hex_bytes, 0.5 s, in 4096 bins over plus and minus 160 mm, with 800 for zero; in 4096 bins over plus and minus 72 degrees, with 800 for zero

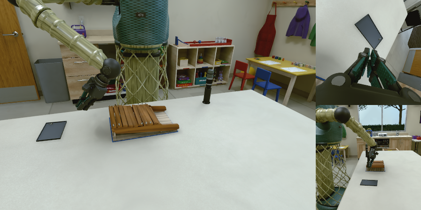R -342 407 794, -63 78 1, -56 -46 69, 6. Base. Camera 517, 1 45 89, 100 -2 0

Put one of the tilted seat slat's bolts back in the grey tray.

B7B8F4C2F830986B41FF0800800800
